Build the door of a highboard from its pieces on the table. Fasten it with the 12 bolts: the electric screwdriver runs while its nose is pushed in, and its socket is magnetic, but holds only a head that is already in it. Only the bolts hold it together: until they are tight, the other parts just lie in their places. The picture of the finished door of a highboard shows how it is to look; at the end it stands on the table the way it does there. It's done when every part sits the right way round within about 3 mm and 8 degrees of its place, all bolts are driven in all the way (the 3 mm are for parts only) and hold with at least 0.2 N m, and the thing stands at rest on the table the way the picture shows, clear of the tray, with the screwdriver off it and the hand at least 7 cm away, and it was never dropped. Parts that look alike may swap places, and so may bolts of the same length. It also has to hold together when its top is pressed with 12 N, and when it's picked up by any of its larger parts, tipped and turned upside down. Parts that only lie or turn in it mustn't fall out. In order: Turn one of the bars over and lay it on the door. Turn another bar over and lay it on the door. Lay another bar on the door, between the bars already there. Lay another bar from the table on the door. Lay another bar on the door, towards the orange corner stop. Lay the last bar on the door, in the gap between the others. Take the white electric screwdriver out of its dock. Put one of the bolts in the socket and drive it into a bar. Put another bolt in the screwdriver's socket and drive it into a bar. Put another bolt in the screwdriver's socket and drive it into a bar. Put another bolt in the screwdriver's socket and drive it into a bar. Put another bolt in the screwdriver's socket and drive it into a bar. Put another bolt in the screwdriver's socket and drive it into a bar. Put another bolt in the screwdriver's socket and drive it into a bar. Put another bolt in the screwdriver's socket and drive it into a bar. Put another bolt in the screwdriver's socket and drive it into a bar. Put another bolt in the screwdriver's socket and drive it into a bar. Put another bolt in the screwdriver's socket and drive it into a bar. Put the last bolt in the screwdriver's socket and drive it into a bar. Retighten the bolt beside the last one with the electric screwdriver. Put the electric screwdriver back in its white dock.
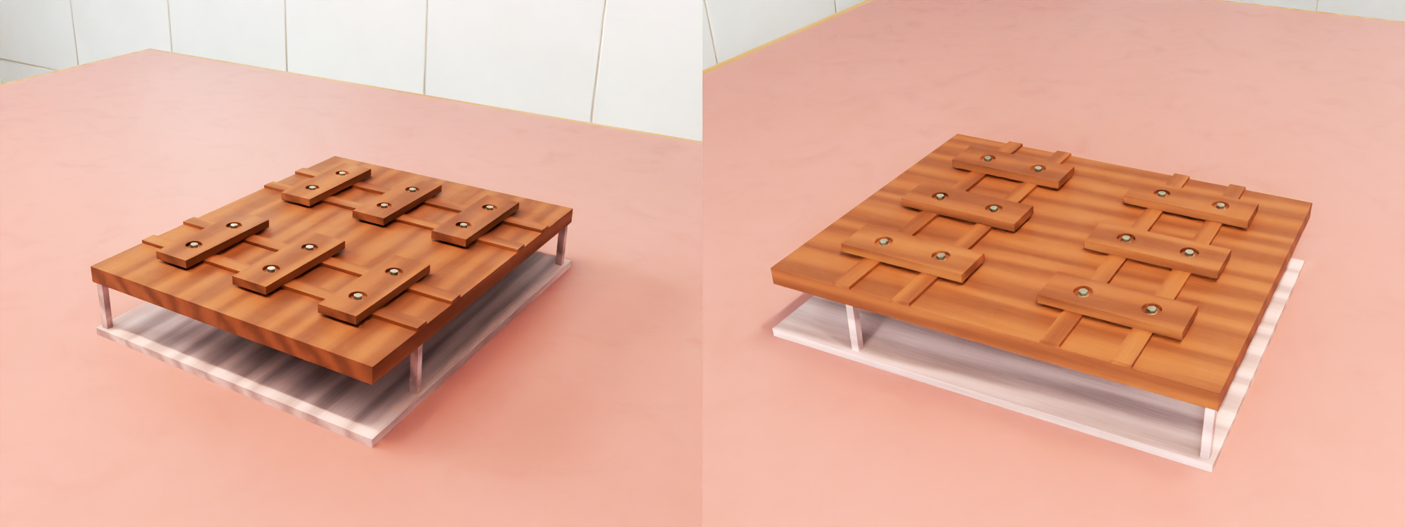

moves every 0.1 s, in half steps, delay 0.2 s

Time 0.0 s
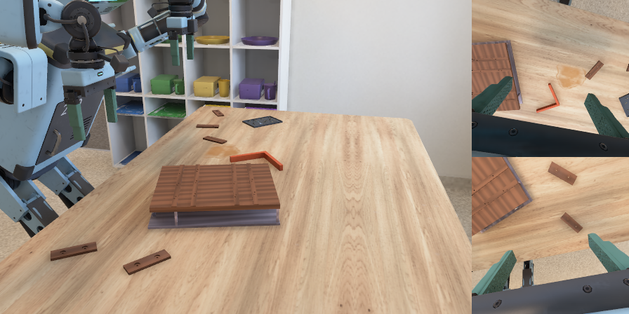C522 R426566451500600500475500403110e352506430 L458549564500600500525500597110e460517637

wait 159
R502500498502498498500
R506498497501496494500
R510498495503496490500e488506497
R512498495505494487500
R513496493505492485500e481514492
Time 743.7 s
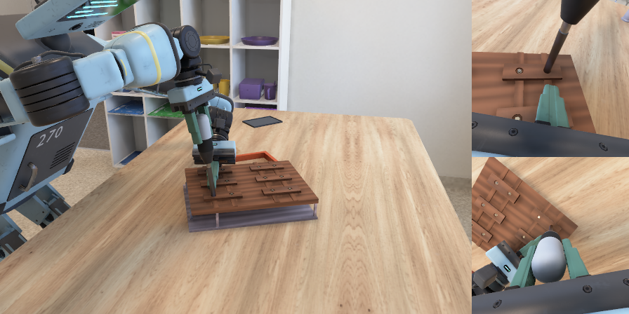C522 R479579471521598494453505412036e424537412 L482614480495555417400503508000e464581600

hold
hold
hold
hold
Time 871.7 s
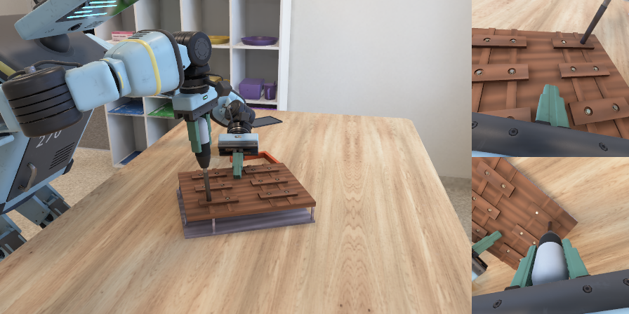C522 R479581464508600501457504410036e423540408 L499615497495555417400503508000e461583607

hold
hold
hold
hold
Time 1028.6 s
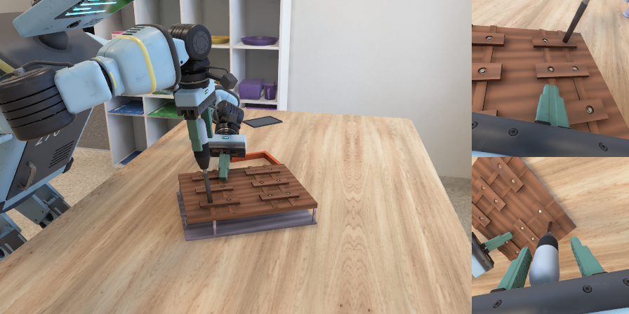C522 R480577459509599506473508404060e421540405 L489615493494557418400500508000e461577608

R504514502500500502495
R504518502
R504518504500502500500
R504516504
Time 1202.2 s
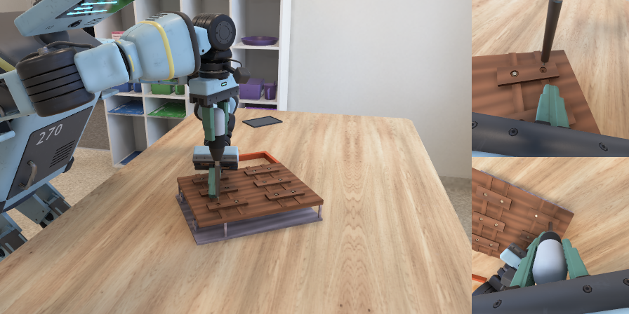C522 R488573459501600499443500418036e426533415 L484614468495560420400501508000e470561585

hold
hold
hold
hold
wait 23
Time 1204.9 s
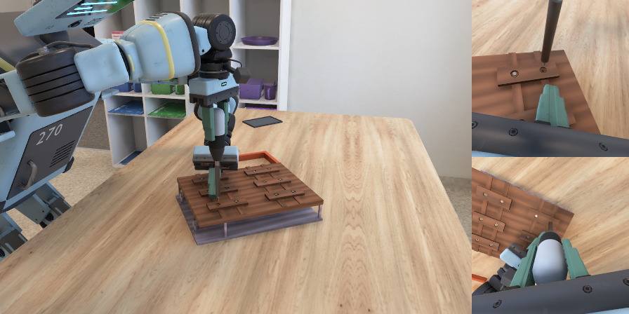C522 R488573459501600499443500418036e426533415 L484614468495560420400501508000e470561585

hold
hold
hold
hold
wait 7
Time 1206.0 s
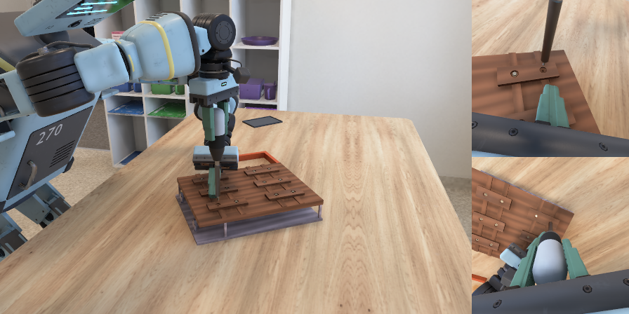C522 R488573459501600499443500418036e426533415 L484614468495560420400501508000e470561585

hold
hold
hold
hold
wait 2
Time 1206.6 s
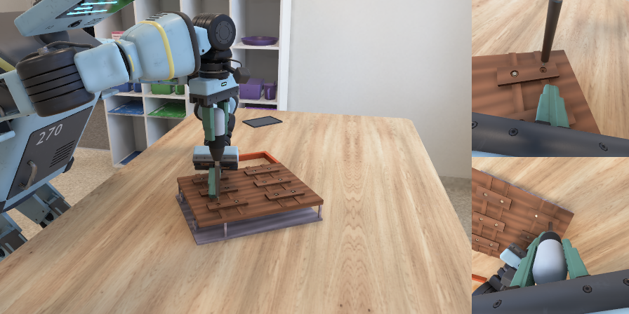C522 R488573459501600499443500418036e426533415 L484614468495560420400501508000e470561585

hold
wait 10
R500504500
R500508502
R500508502
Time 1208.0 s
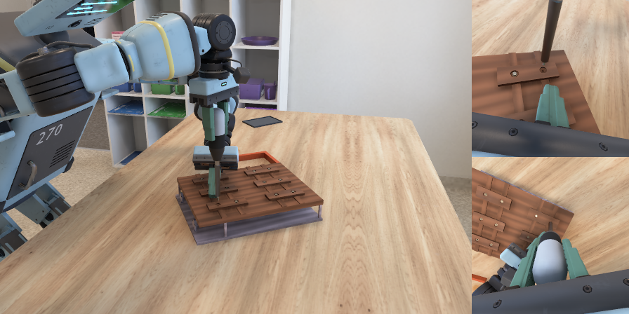C522 R487573459501600499443500418036e425534415 L484614468495560420400501508000e470561585

R500506502
R502506500
R502506498
R502506500
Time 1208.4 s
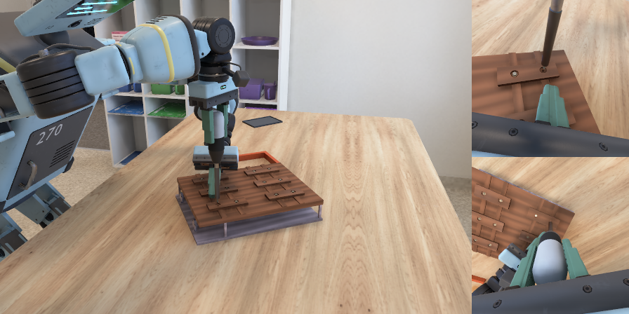C522 R487575459501600499443500418036e426534415 L484614468495560420400501508000e470561585

R502504500
hold
hold
hold
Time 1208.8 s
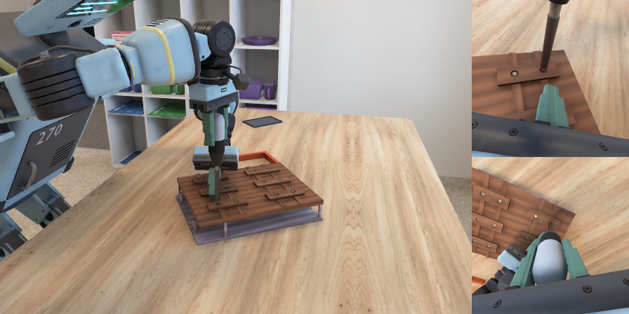C522 R487576459501600499443500418036e426535415 L484614468495560420400501508000e470561585

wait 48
R500500500
R500502500
R502504498
R502504498
R502504500
R502504500
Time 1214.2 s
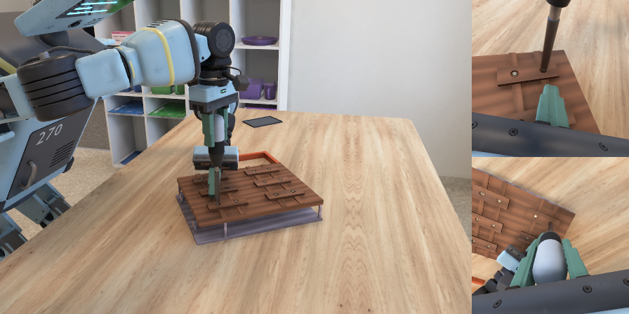C522 R487577459501600499443500418036e426535414 L484614468494560420400501508000e470561585

R502504500
R502504500
R502504500
R502504500
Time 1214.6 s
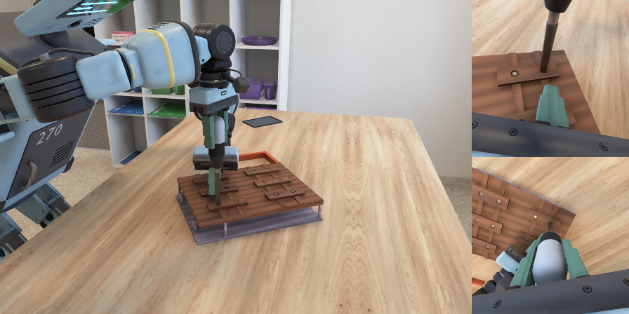C522 R487578459501600499443500418036e426536414 L484614468494560420400501508000e470561585

R500504500
R500504500
R502500500 L502502500500500500500
hold
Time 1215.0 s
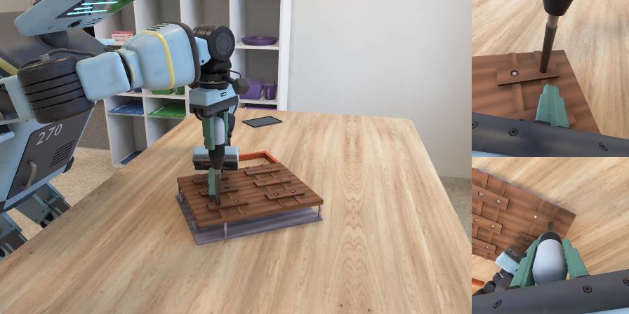C522 R487578459502600499443500418036e426536414 L484614468495560420400501508000e470561585

hold
hold
hold
hold
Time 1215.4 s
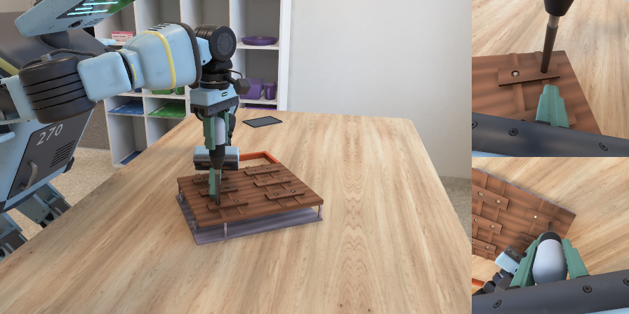C522 R488578459501600499443500418036e426536414 L484614468495560420400501508000e470561585

hold
hold
hold
hold
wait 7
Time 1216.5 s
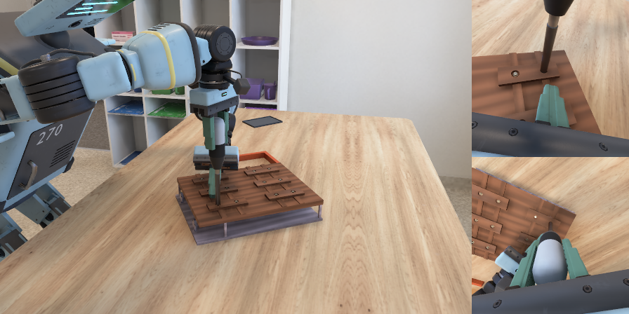C522 R488578459501600499443500418036e426536414 L484614468495560420400501508000e470561585

hold
hold
hold
hold
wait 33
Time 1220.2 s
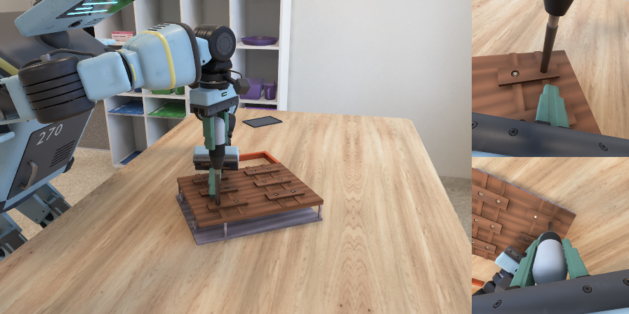C522 R488578459501600499443500418036e426536414 L484614468495560420400501508000e470561585

R500504500
R500508500
R500510498
R500510498
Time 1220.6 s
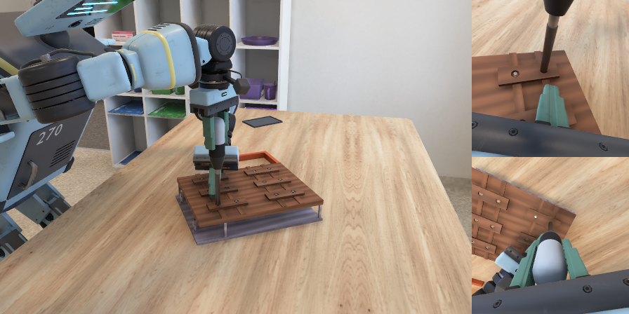C522 R487578459501600499443500418036e426536414 L484614468495560420400501508000e470561585

R500510500
R502510500
R502512500
hold
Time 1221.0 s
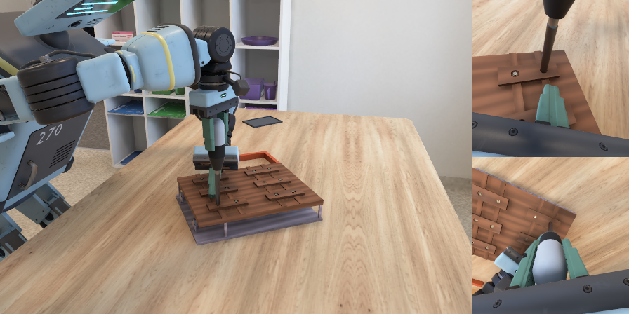C522 R487579459502600499443500418036e426537414 L484614468495560420400501508000e470561585

hold
hold
hold
hold
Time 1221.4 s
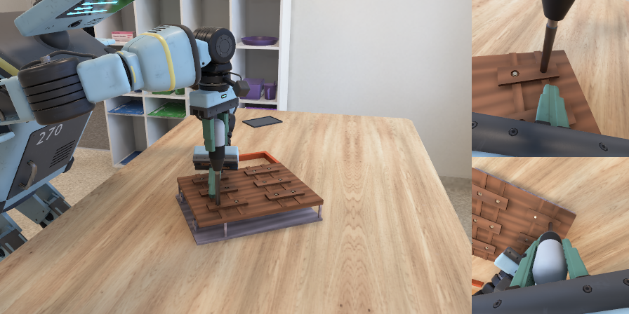C522 R487579459501600499443500418036e426537414 L484614468495560420400501508000e470561585

Re504526498
R500512498
hold
hold
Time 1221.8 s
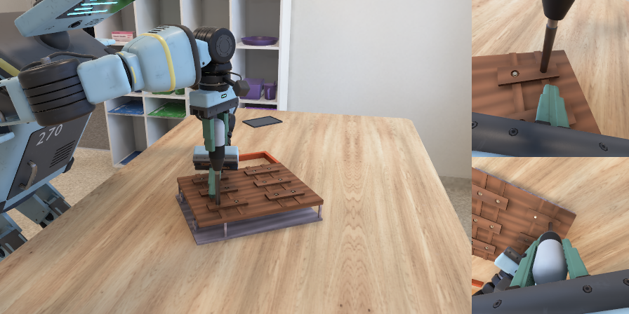C522 R487579459501600499443500418036e426540414 L484614468495560420400501508000e470562585

R502510500
hold
R502512500
hold
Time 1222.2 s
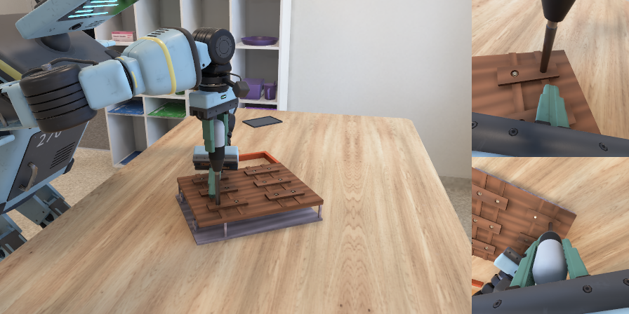C522 R487579459501600499443500418036e426540414 L484614468495560420400501508000e470562585

hold
hold
R500512498
hold
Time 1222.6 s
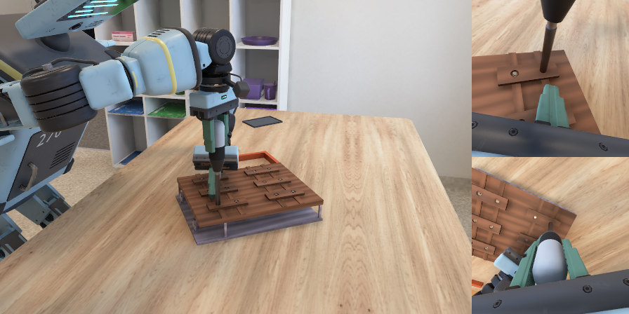C522 R487580459501600499443500418036e426540414 L484614468495560420400501508000e470562585

hold
R502512500
hold
hold
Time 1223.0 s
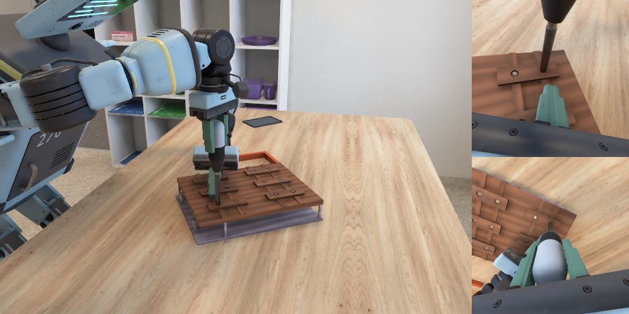C522 R487580459502600499443500418036e426540414 L484614468495560420400501508000e470562585

R502512498
hold
hold
R502512500
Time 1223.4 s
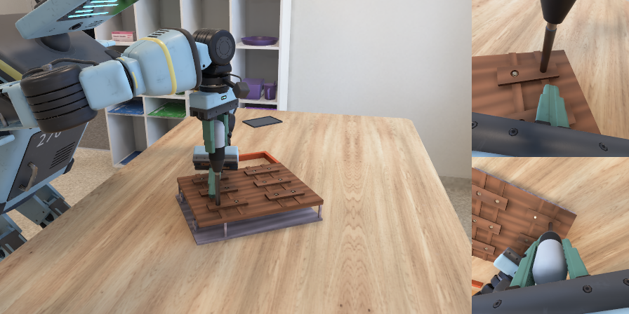C522 R487580459501600499443500417036e426540414 L484614468495560420400501508000e470562585

hold
hold
R500512498
hold
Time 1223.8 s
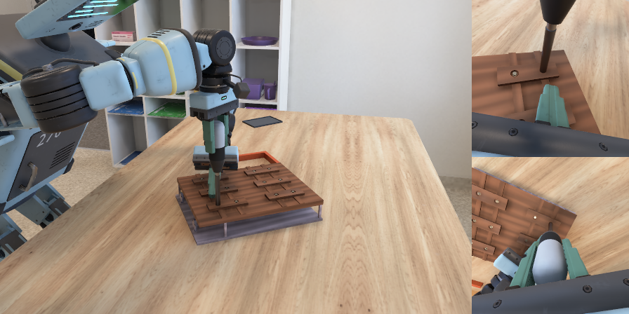C522 R487580459501600499443500418036e426540414 L484614468495560420400501508000e470562585

hold
R502514500
hold
hold
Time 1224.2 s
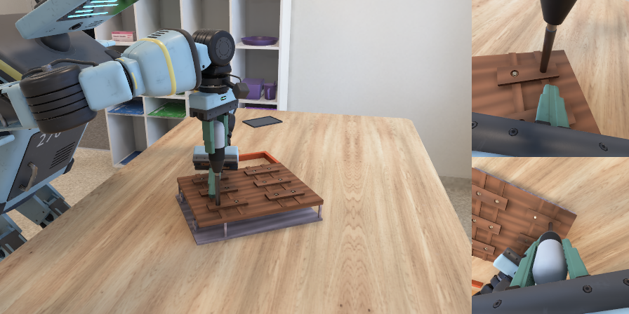C522 R487580459502600499443500417036e426540414 L484614468495560420400501508000e470562585

hold
hold
hold
hold
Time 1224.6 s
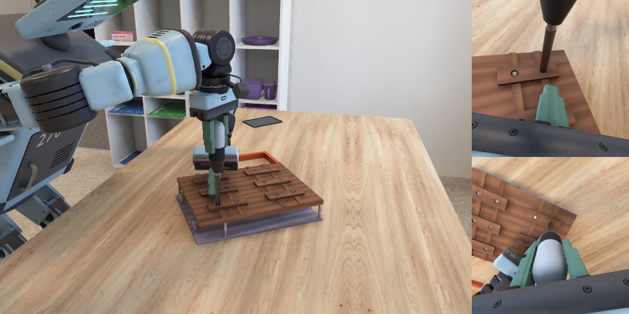C522 R487580459502600499444500417036e426540414 L484614468495560420400501508000e470562585

R502512498
R502508498
R502504498
R500500500
R500498500
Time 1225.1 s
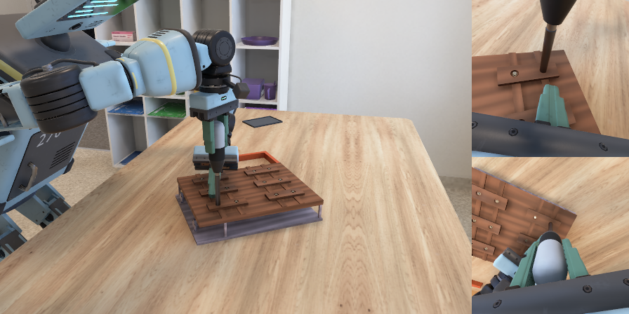C522 R487580459501600499444500417036e426540414 L484614468495560420400501508000e470562585

R502496500
R502496500
hold
hold
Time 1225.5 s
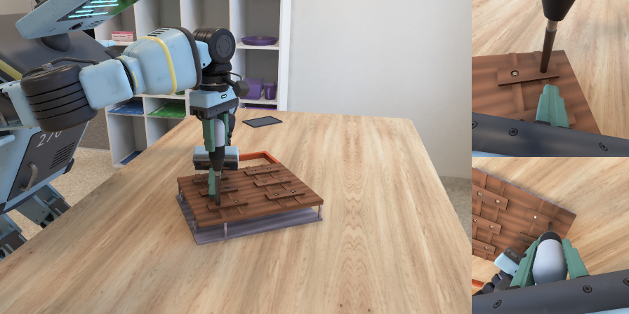C522 R488579459501600499443500418036e426539414 L484614468494560420400501508000e470562585

hold
hold
hold
hold
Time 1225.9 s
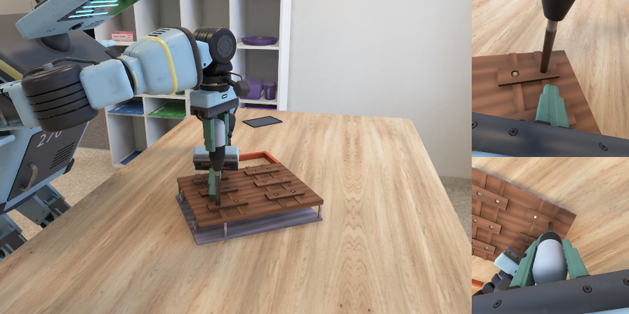C522 R488579459501600499443500418036e426539414 L484614468494560420400501508000e470562585

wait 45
R500496500
R500492500
R500488500
R500484500
R500488500
R500490500
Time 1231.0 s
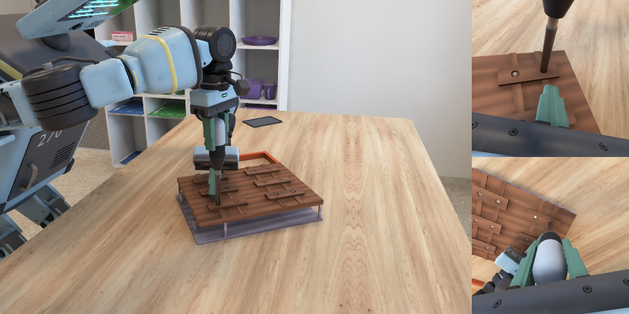C522 R488578459501600499443500418036e426539414 L484614468494560420400501508000e470562585

R500490500
R500488500
R500490500
R500490500
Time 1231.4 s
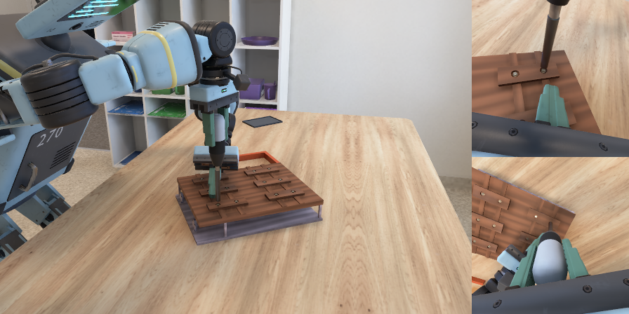C522 R488575459501600499443500418036e426538415 L484614468494560420400501508000e470562585

R500492500
hold
hold
hold
